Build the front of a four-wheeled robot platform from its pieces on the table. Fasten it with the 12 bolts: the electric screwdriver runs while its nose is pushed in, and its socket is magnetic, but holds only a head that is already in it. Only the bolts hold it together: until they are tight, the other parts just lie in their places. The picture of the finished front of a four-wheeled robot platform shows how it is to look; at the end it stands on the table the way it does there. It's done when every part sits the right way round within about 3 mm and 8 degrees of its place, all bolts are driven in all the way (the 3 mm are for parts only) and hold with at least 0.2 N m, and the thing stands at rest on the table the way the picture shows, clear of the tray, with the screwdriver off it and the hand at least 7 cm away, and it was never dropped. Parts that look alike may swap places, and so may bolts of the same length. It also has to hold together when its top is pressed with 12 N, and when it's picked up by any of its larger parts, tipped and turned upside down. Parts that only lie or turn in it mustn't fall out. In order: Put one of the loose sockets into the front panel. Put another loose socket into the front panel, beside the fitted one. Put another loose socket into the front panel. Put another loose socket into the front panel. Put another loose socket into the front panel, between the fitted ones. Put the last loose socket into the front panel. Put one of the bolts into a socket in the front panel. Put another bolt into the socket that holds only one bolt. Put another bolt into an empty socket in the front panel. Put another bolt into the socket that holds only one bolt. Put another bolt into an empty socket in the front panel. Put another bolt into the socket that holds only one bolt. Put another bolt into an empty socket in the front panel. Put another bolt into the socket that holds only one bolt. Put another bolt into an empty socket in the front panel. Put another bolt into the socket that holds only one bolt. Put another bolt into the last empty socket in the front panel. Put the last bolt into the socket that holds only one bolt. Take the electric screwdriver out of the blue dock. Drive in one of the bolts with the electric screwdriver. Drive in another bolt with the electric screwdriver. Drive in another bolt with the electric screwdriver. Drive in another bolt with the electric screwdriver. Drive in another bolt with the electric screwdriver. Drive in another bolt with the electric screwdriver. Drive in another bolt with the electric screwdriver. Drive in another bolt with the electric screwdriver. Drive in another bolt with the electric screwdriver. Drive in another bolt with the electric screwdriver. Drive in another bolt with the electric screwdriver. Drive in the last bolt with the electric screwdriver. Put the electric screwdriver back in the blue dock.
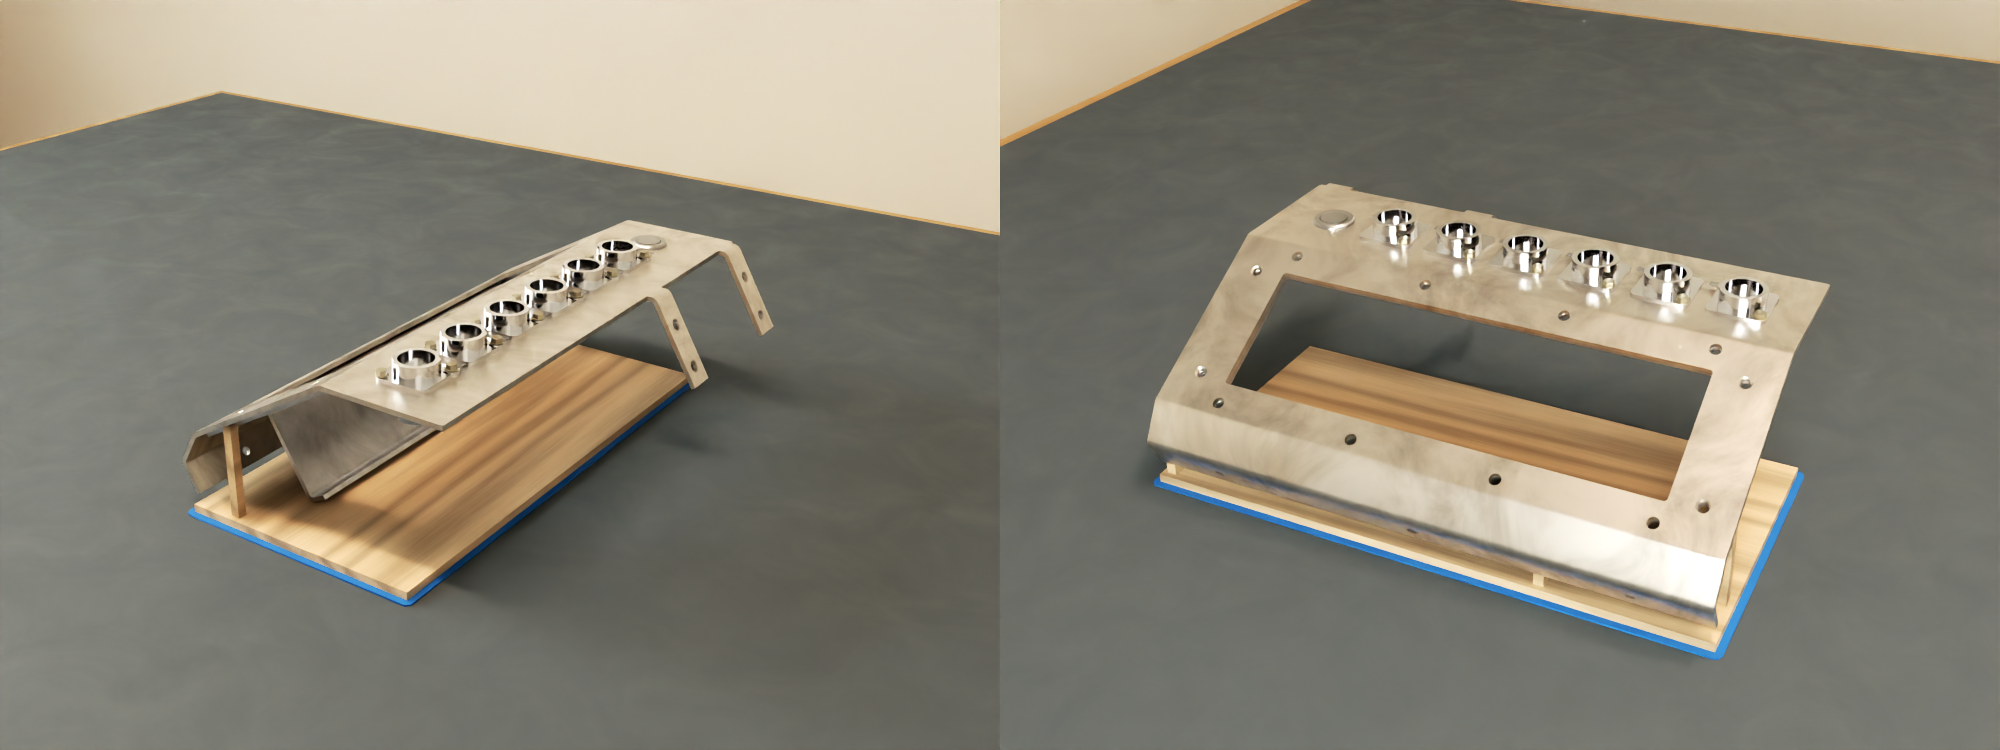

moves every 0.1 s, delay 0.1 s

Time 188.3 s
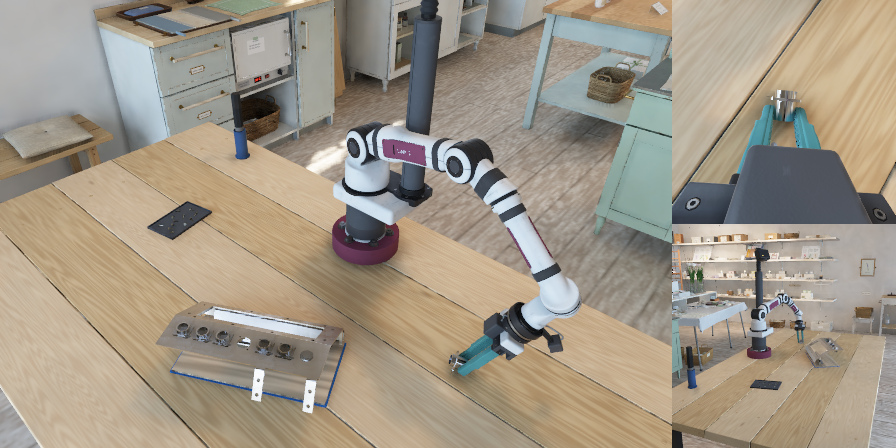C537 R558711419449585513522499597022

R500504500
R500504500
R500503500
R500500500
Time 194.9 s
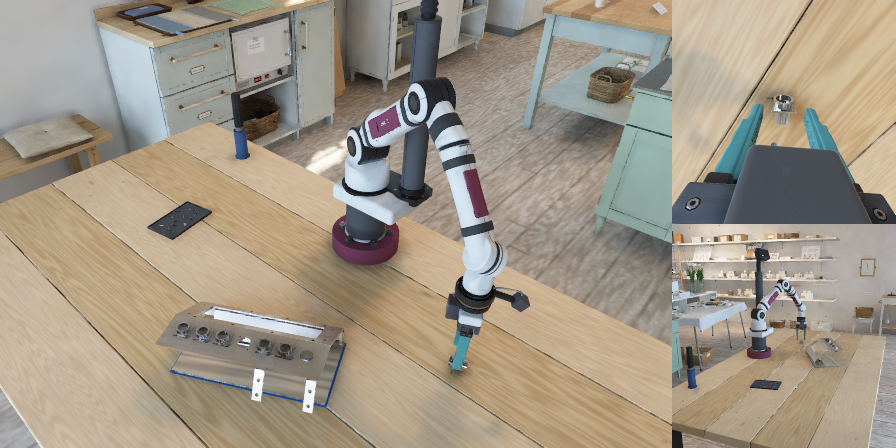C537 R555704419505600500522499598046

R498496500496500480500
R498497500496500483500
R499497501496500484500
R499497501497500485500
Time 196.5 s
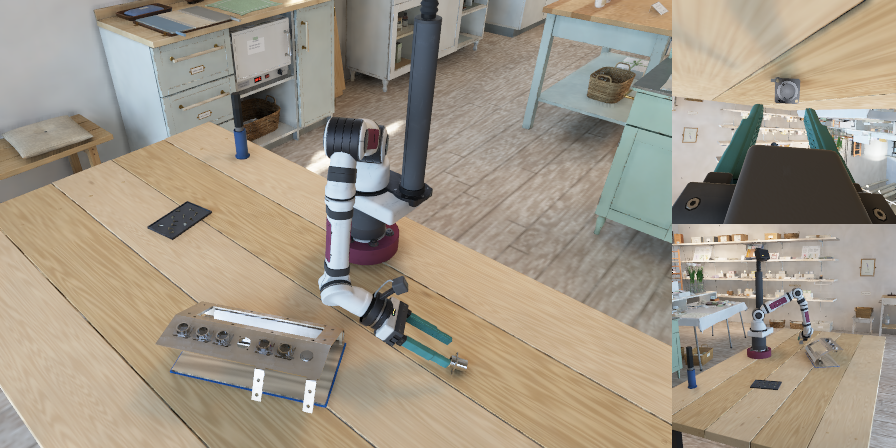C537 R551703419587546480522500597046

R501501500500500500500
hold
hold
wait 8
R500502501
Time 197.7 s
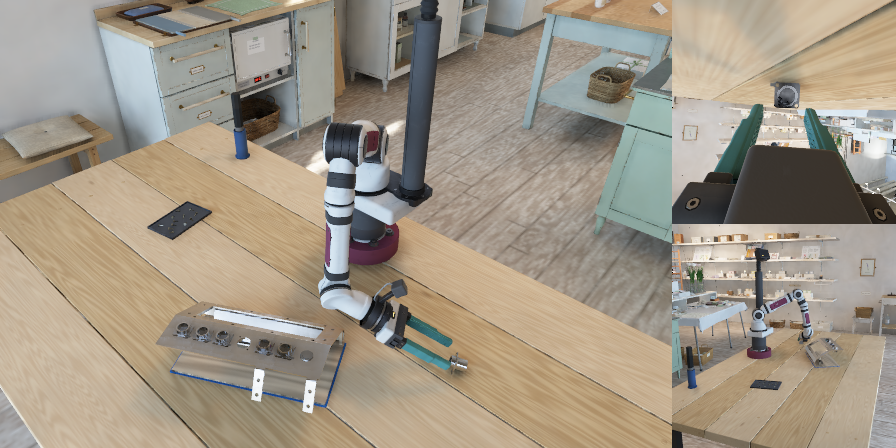C537 R551703419587546480522500597046

R502507501500500499500
R503511501
R503511500
R503509499499500500500
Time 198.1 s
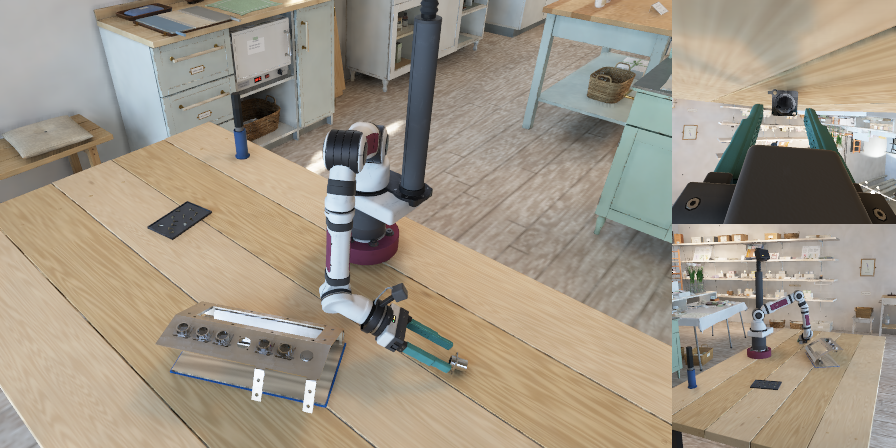C537 R552707420587545480522500597046

R502508500
R501506500
hold
R501501500
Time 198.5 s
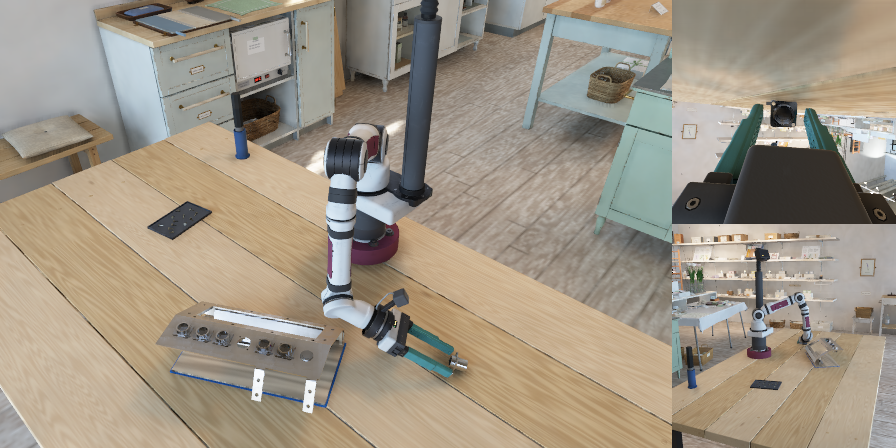C537 R553710420587545480522501598046

R501500500500500500470
hold
hold
hold
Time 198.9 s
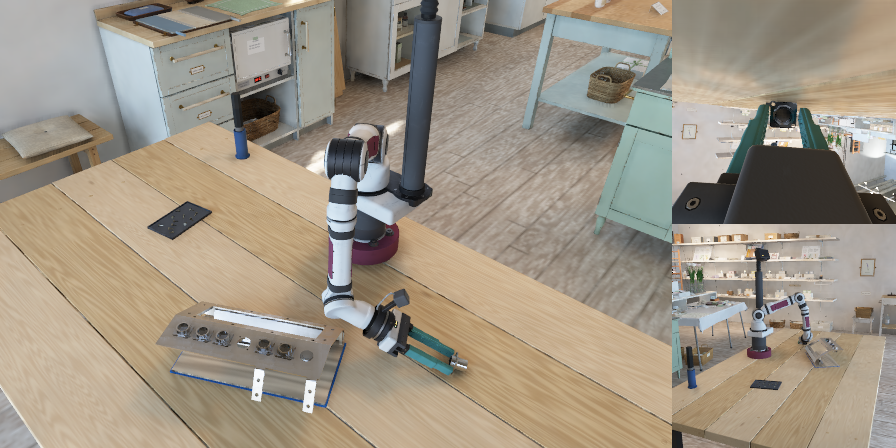C537 R553710420587545480522501598024

hold
hold
hold
R500500500500500500490
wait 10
R499498500
R498489500
R495477499500499501500
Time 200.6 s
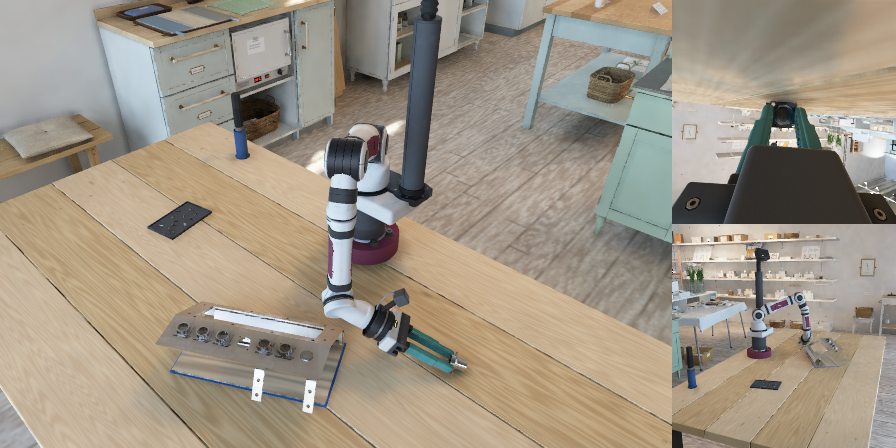C537 R553708420587545480522501597024

R487466499498496503500
R477460498494493507500
R469459497490489511500
R464462496487485515500
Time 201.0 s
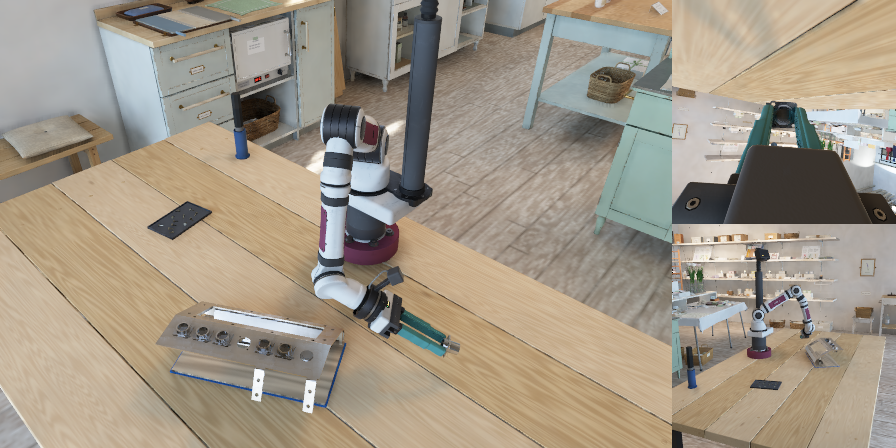C537 R544692419584552483513510599024

R458467496486482517500
R453472497485482518500
R450478496485482519500
R448482495485482519500
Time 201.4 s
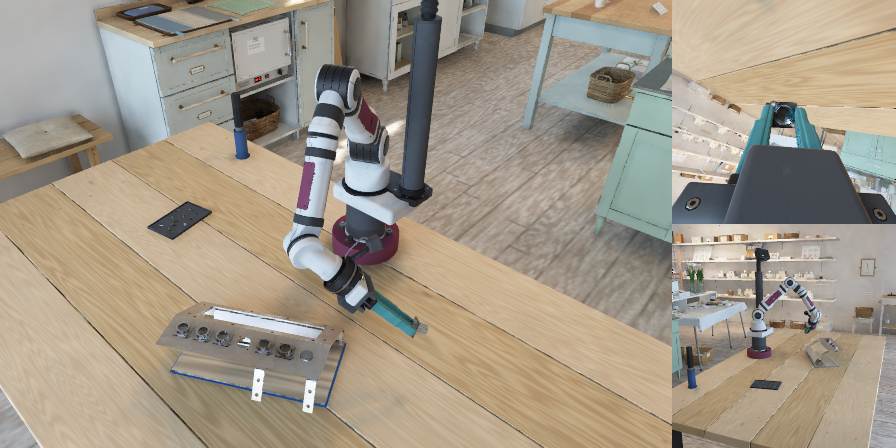C537 R525680417571569490484531594024

R445487495486483519500
R443490496485483519500
R442492497485482519500
R442494497485482519500
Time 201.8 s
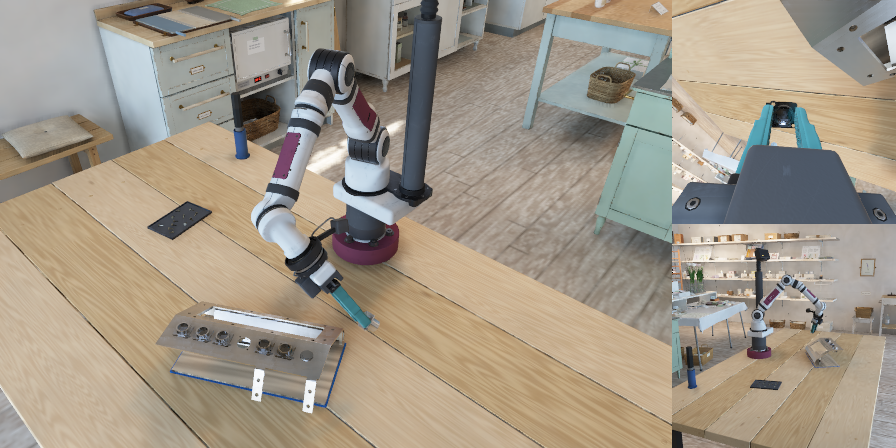C537 R502676416554583489452541578024

R443493496485483519500
R443492495485483519500
R443491494485483519500
R442491494485483520500
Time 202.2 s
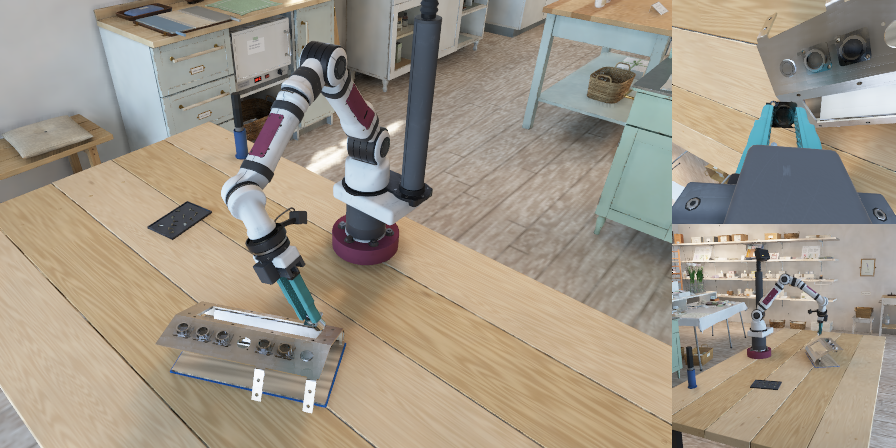C537 R479672413535592480426540553024

R443493495486484519500
R446497495488486516500
R455504496491490512500
R466511497494494508500
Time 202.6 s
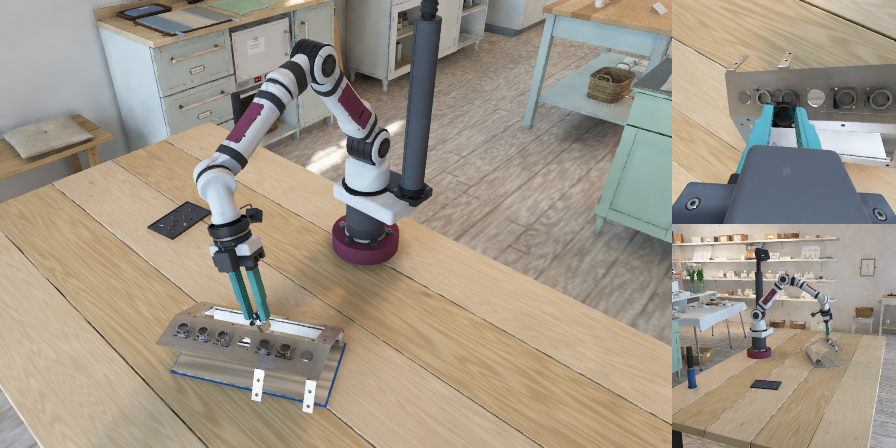C537 R458671411520593469410529531024

R480516498
R491516499499499502500
R498511500
hold
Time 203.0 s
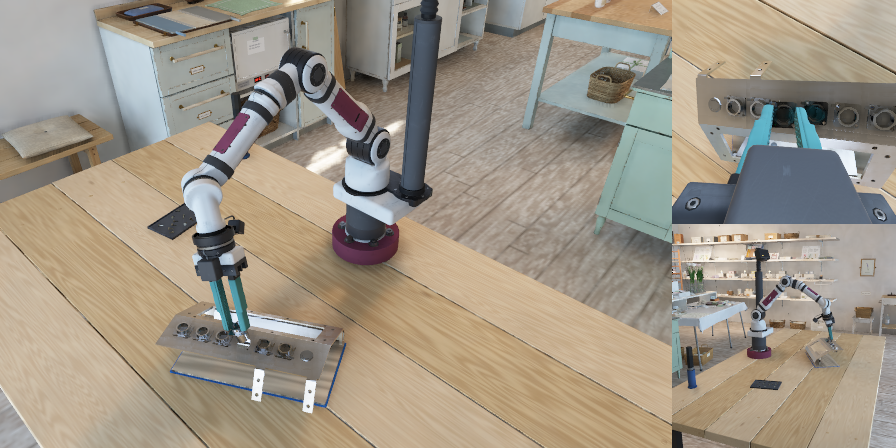C537 R452677411517593467408527528024

hold
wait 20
R500501500
R500503500501499501500
R500504500
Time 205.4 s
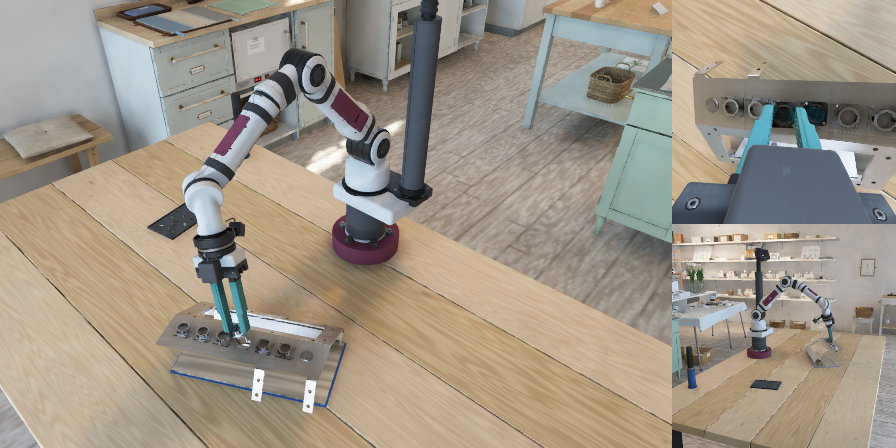C537 R452678411516593468408526528024

R500504500
R500503500
R499502501
R499501501
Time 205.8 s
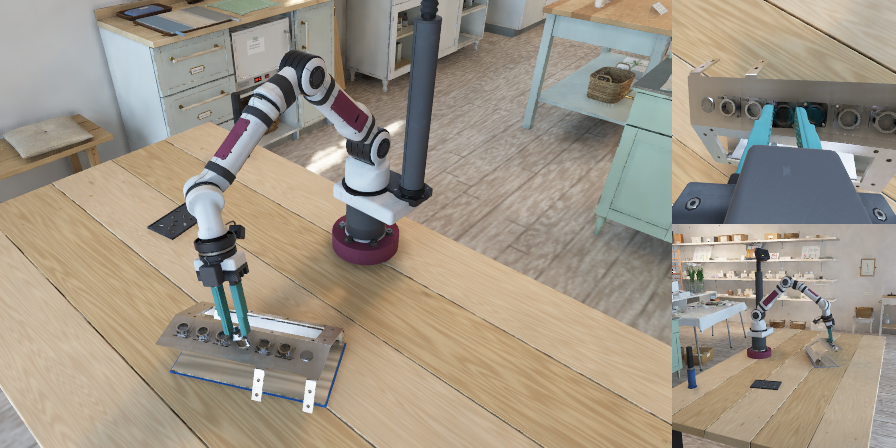C537 R452679411516593468407525528024

R499501501
R500501500501500501500
R500501499501500502500
R501501499501500504500
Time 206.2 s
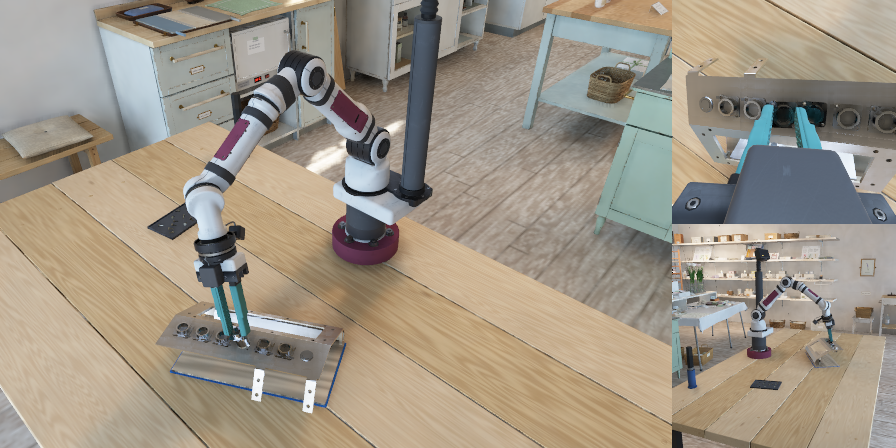C537 R452680411515594469407524528024

R501501499502500507500
R501501499503500509500
R501501500503500509500
R501502500503500509500
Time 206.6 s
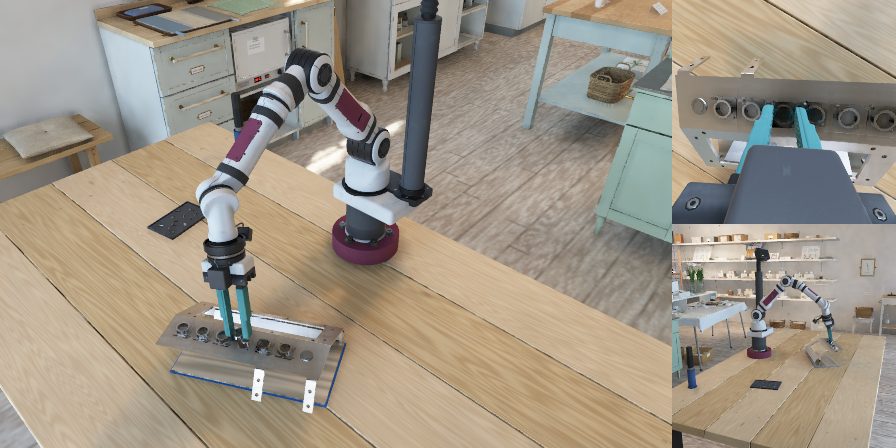C537 R453680411504596472405512529024

R502503500503500509500
R502503500502500508500
R502503499501499506500
R501504499501499503500
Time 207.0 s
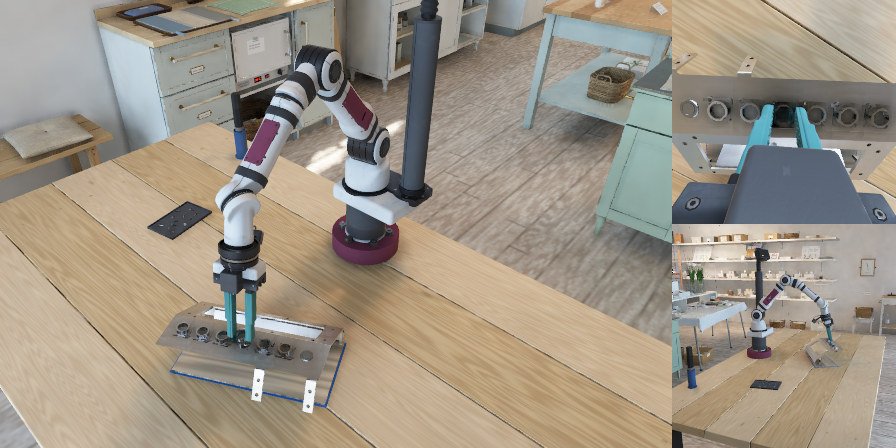C537 R454682411493597475404501529024

R501506500501500501500
R500506500
R500505500
R500504500
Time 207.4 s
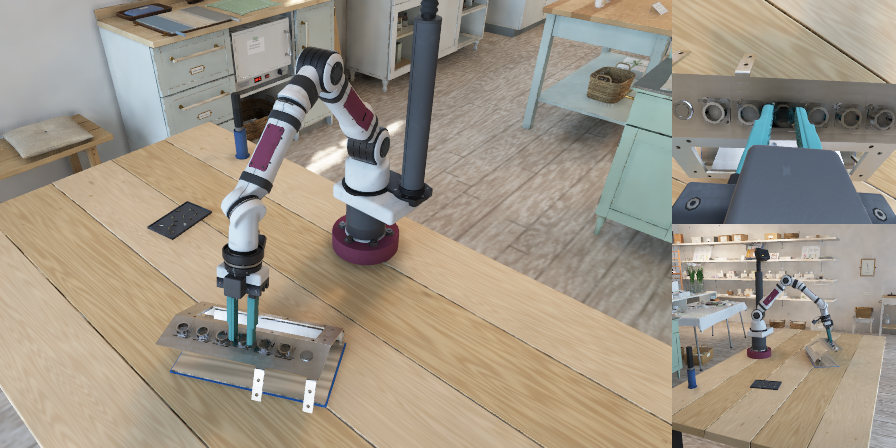C537 R454684410492597476404499529024

R500504500
R500503501
R500504501
hold
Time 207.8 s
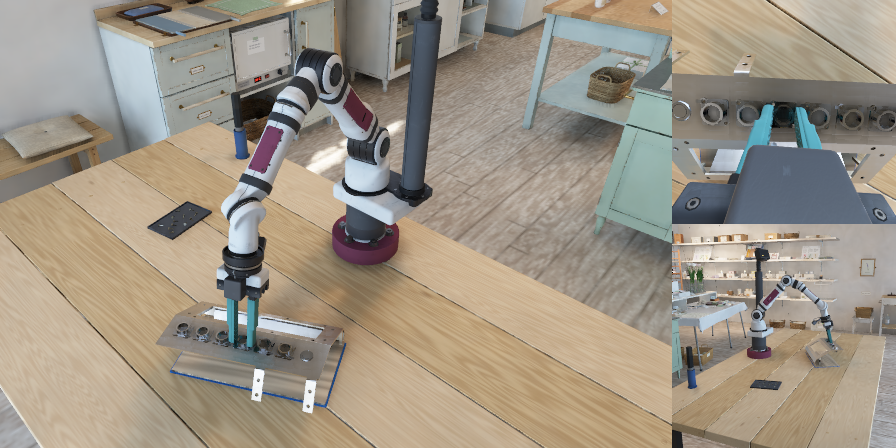C537 R454685410492597476404499529024

R500505501
R500500500
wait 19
R500500501500500500514
R500500501500500500504
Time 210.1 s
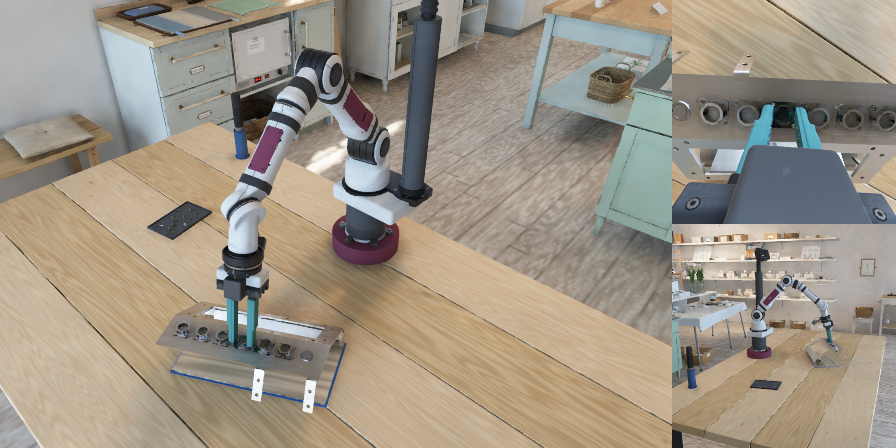C537 R454685410492597476404499529024

hold
hold
hold
hold
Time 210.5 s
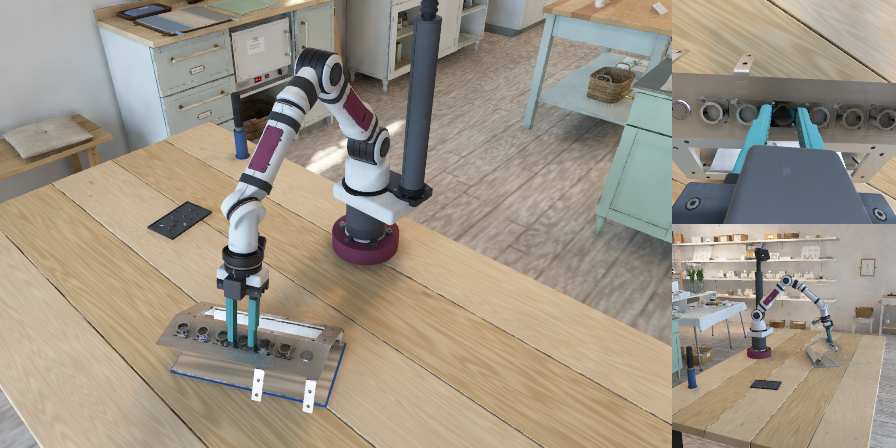C537 R454685411492597476404499529028

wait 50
R500499500
R500495499
R500491501
R497485507
R493482515500501500500
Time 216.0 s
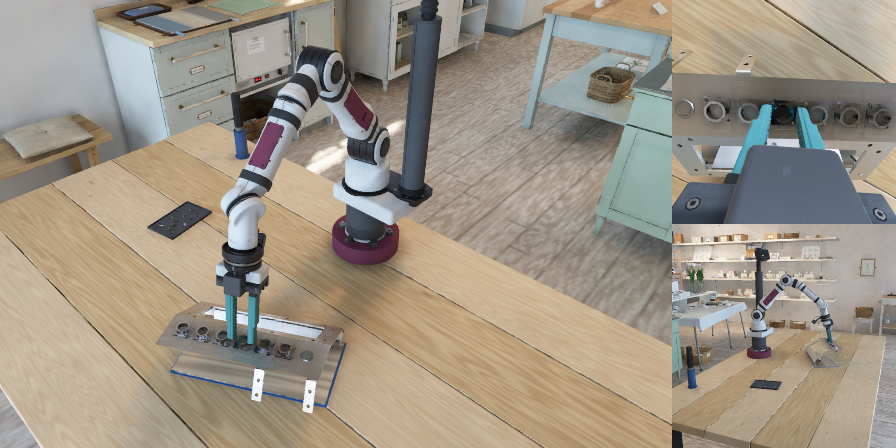C537 R453681412492597476404499529028

R487487529501503500500
R481494540501505499500
R476500547501508498500
R474503549502512498485
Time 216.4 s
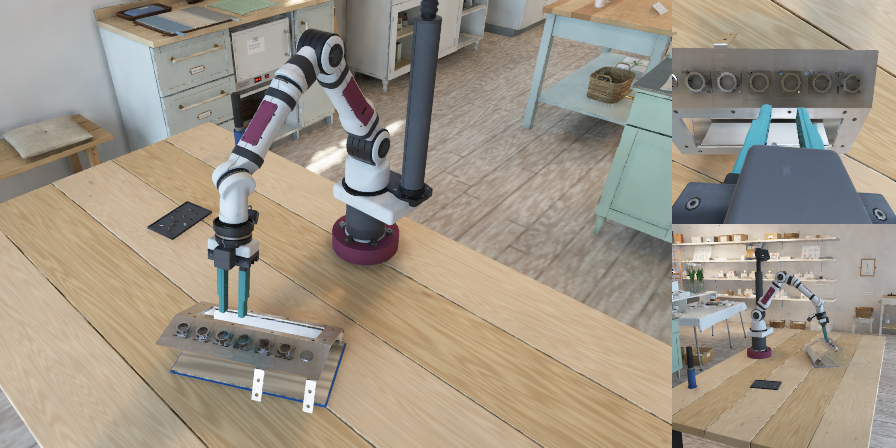C537 R446678426492597476406501535028

R474505553503514498500
R475506555503514498500
R475505553503515497500
R476505550503515497500
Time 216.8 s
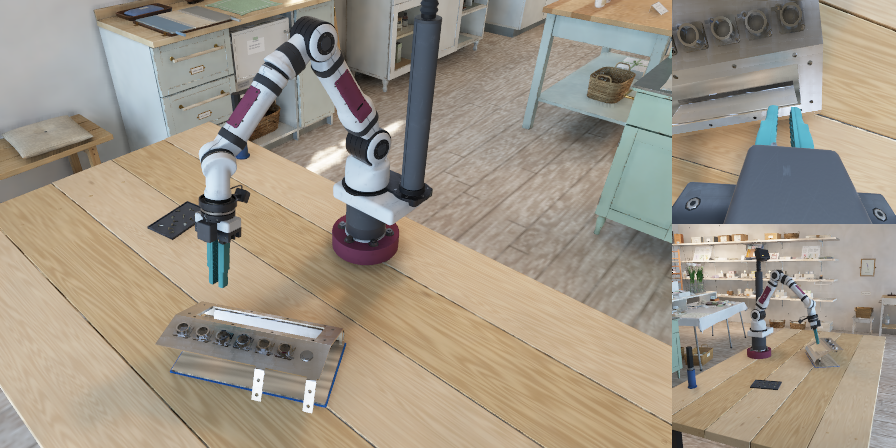C537 R435679448491598480415503553013

R475505550503515498500
R475506550504515498500
R475506551504515498500
R474505552503515498500
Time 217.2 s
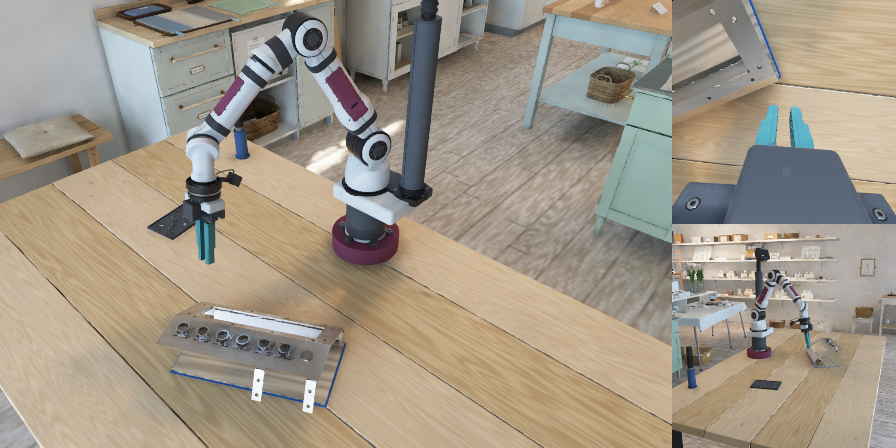C537 R425682468492598485429505570013

R473506553503514498500
R473507554503515498500
R475507554503515498500
R477506553503515498500
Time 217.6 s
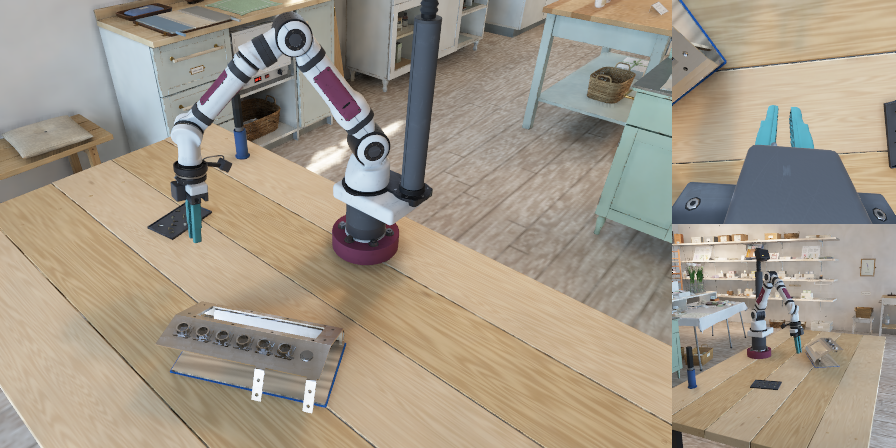C537 R414684490493599489445506583013

R477508552503514498500
R478510552503515498500
R478511552503515498500
R477511552503515498500
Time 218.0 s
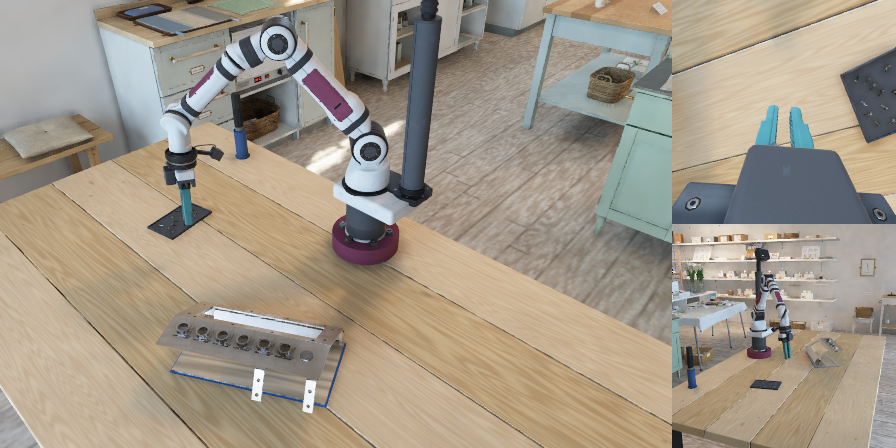C537 R405688511495600492463505593013

R477511550504515498500
R477512550503515498500
R478515550503515498500
R479518550503514498500
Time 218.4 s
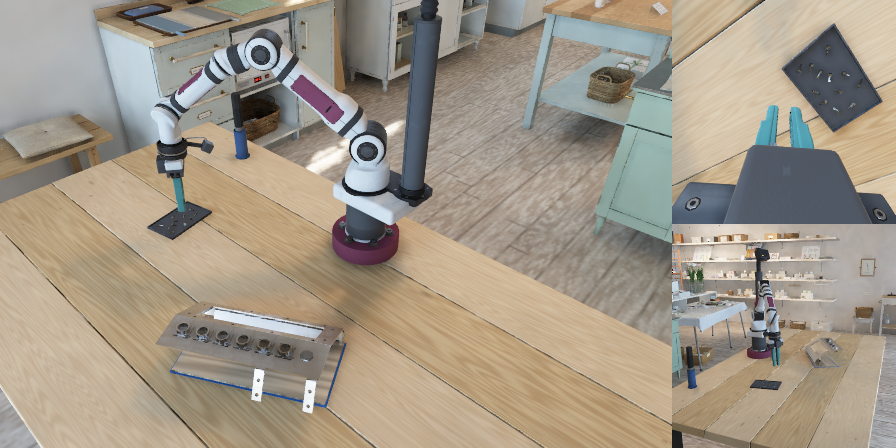C537 R396693531498600496484504599013

R481521548503512499500
R484523544502510499500
R487524536502507500500
R491525528502504500500
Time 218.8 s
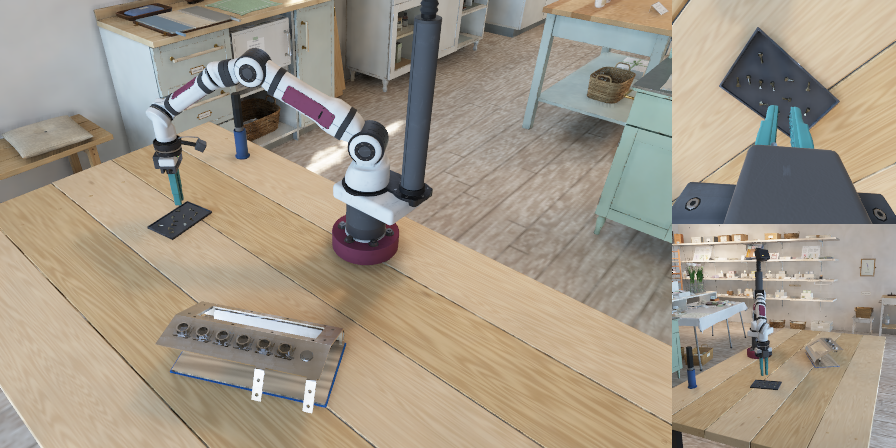C537 R389702549500600498498502600013

R494523516
R497519507501501501500
R498511502
R499504501
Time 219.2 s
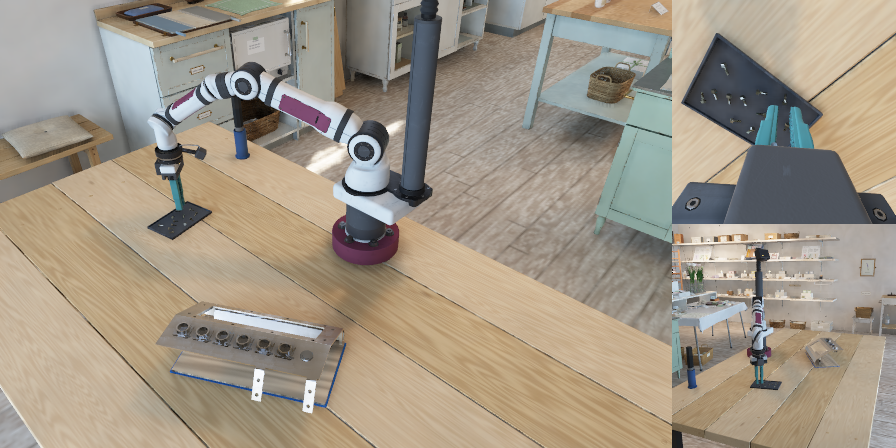C537 R387709553500600499500501600013

hold
hold
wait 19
R500502500
R500504500
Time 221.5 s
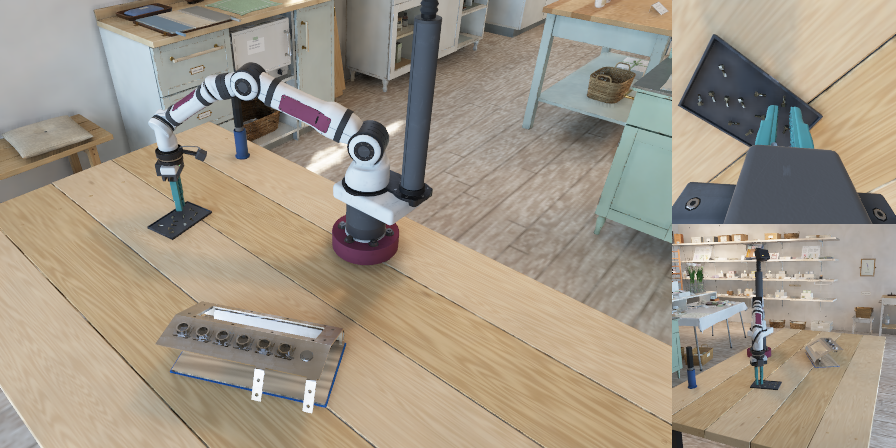C537 R387709554500600499500501600013

R500505499500501500500
R500504499
R500504499
R499504500
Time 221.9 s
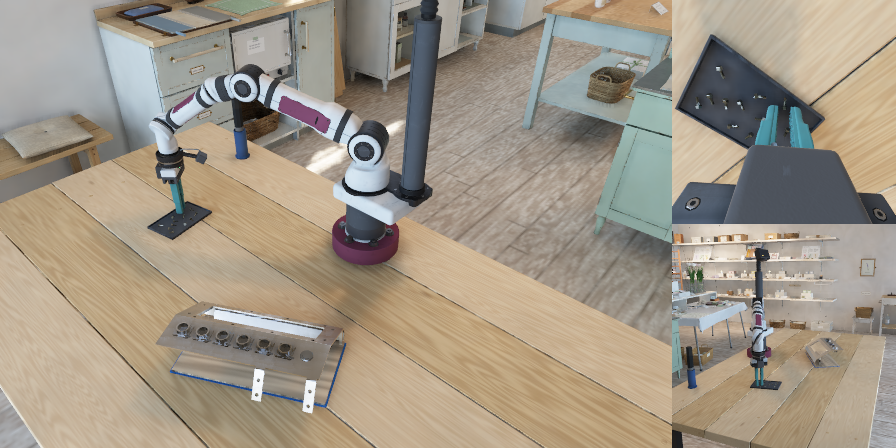C537 R387711553500600499501501600013

R499503500
R500502500
R500502500
R501503500
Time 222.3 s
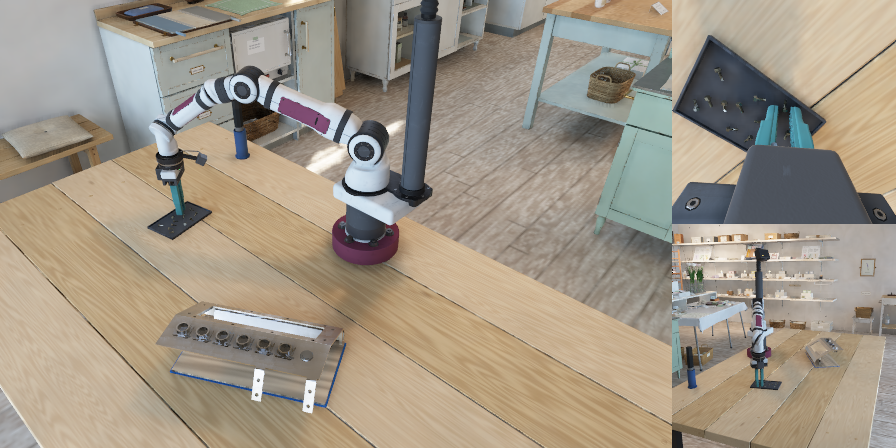C537 R387712553499600499501501600012

R501504500
hold
R500500500
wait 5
R500500500500500500494
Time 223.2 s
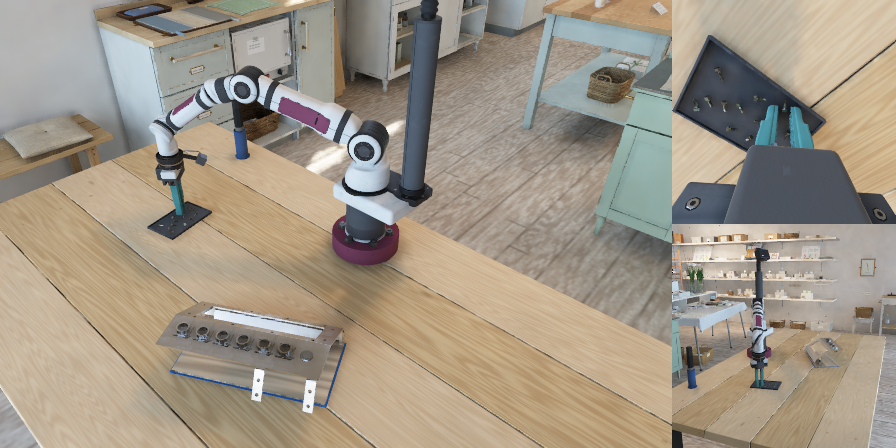C537 R387712553500600499501501600013

hold
hold
R500500500500500500497
hold
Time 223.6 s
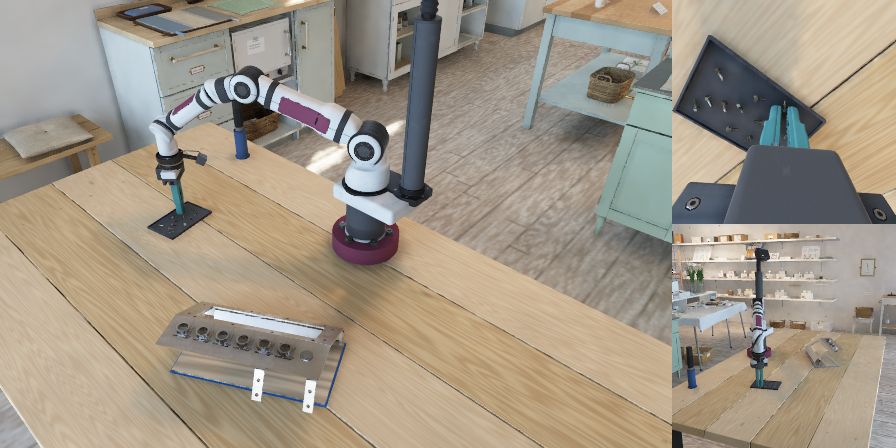C537 R387712553500600499501501600006

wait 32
R501494498
R502483494
R504474484499501498500
R507471471498503496500
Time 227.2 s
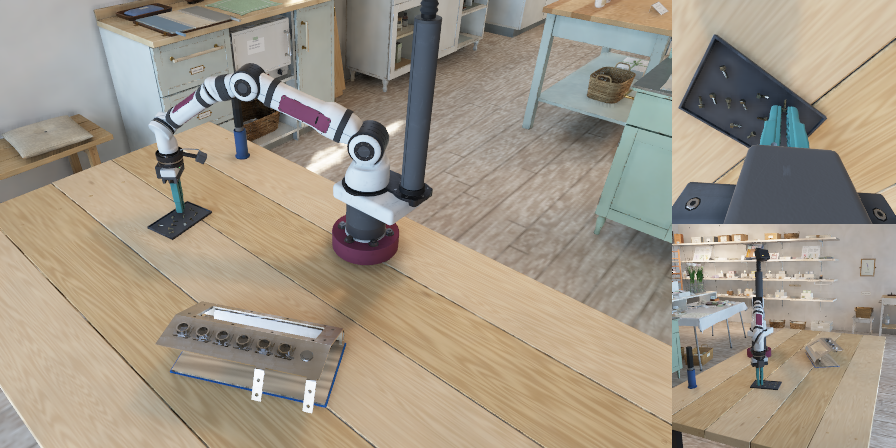C537 R388708551500600499501501600006

R511472461497505493500
R514475454496507489500
R516478450495508486500
R516478447494509486500
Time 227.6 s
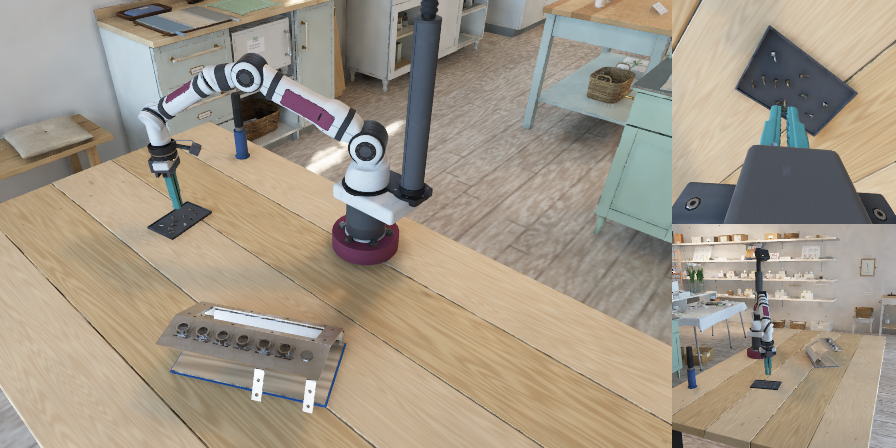C537 R392696535510599495509504600006

R516480446493510486500
R517483444493510485500
R517486443493510485500
R517487444493510486500
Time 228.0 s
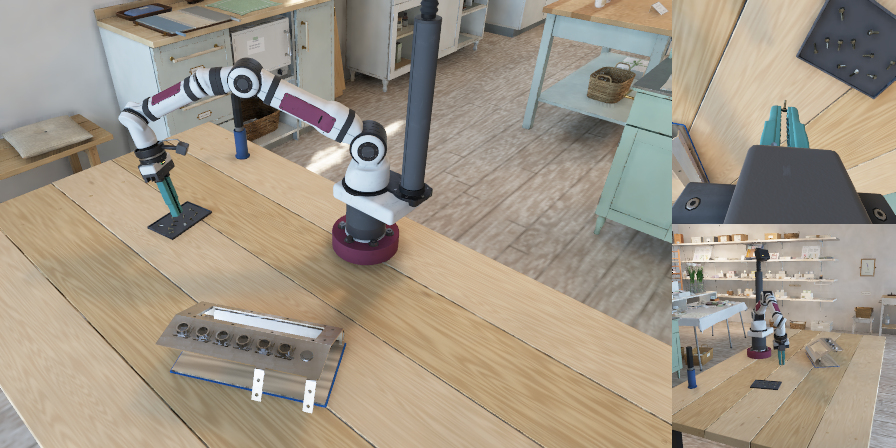C537 R399688513528595485523509597006

R517489444493510486500
R516492444493510485500
R516493444494510485500
R516492443494510486500
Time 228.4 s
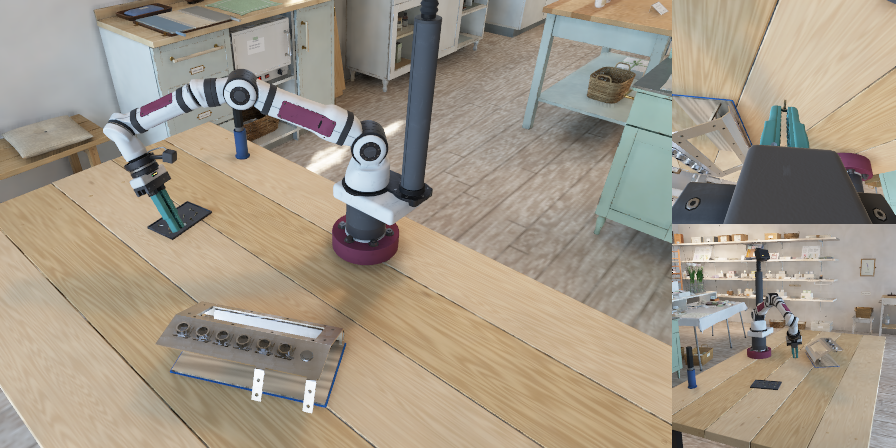C537 R406684490543586473538510592006

R516491443493510486500
R517492443493510486500
R518492442493510486500
R517490442493510486500
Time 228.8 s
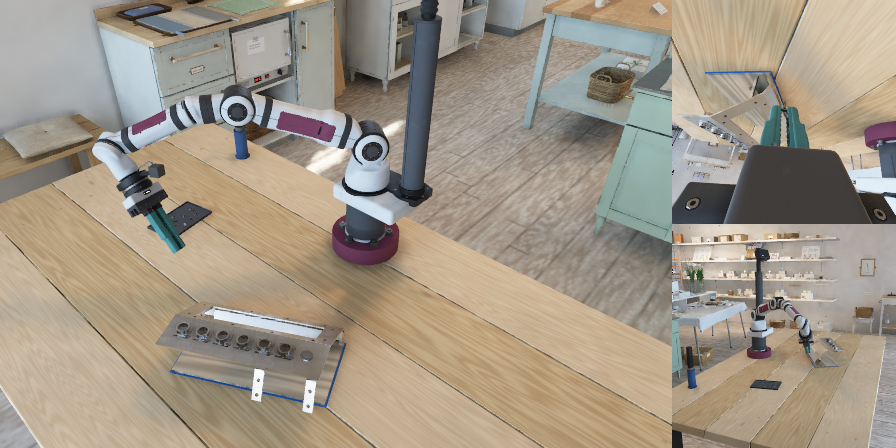C537 R413681467554574460552508585006

R515490443493511485500
R514491443493511486500
R515493444493510486500
R515493445493510486500
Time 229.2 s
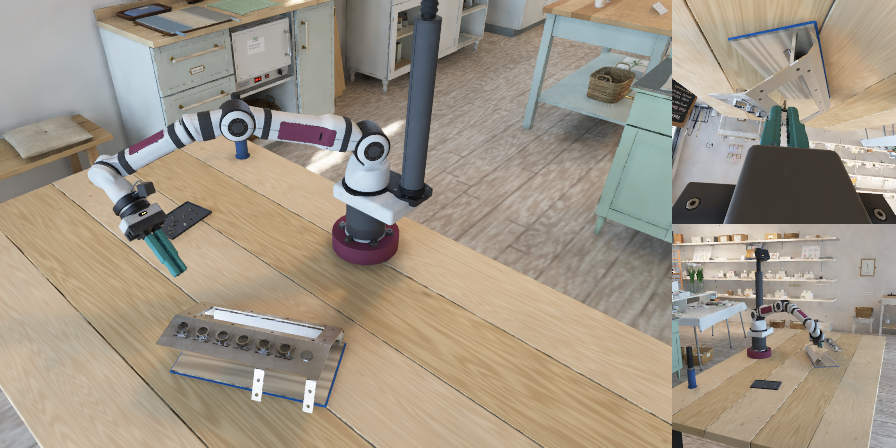C537 R420677444561559447564503577006

R514494447494510487500
R513496450495509489500
R511501456496506492500
R509506463497504496500
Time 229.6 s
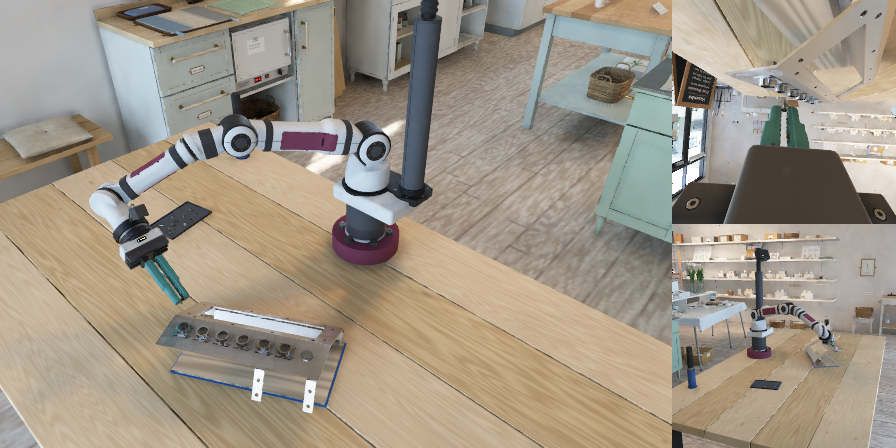C537 R426675423563544436572496569006

R506511474498503498500
R503514486
R502513495
hold
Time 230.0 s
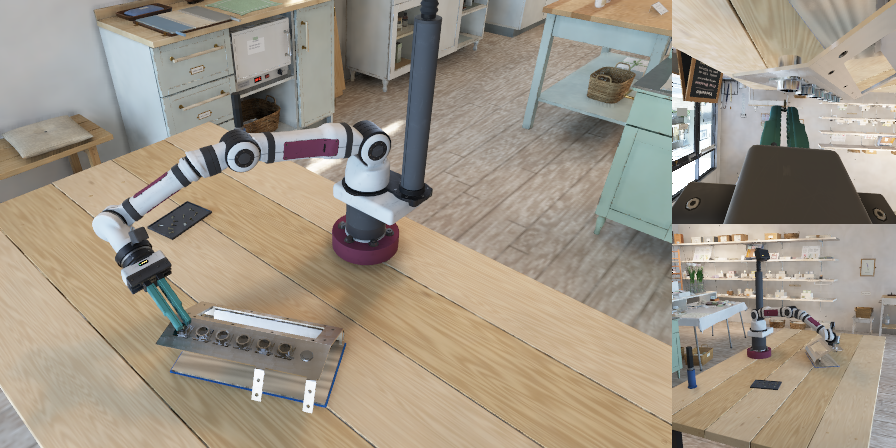C537 R428679414563541434574495567006

hold
R499500500
hold
hold
hold
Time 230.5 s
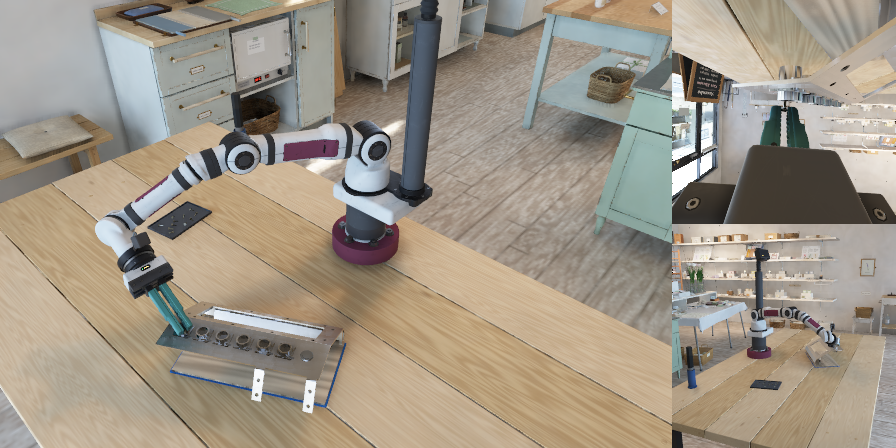C537 R428680414563541434574495567006

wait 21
R500501500
R501502500
R501503500
hold
R500502500
